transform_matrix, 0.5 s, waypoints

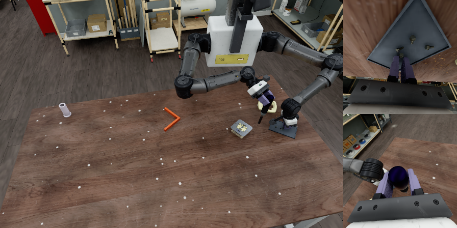R 502 100 1017, 69 58 -42, 64 -77 0, 37. L 490 288 784, -1 26 -97, -100 -3 0, 9. Base. Camera 1288 -386 1824, -66 -1 -75, 1 100 -2
right matrix: 0.325 0.643 0.693 0.502 0.271 -0.766 0.583 0.100 0.906 -0.002 -0.423 1.017; gripper: 0.037
left matrix: 0.033 -0.999 -0.008 0.490 -0.965 -0.034 0.261 0.288 -0.261 -0.001 -0.965 0.784; gripper: 0.009
base: 0.000 0.000 0.000

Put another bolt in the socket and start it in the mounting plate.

right matrix: 0.324 0.643 0.694 0.502 0.270 -0.766 0.584 0.100 0.907 -0.002 -0.421 1.018; gripper: 0.027
left matrix: 0.033 -0.999 -0.006 0.490 -0.965 -0.033 0.260 0.290 -0.260 -0.003 -0.966 0.777; gripper: 0.000
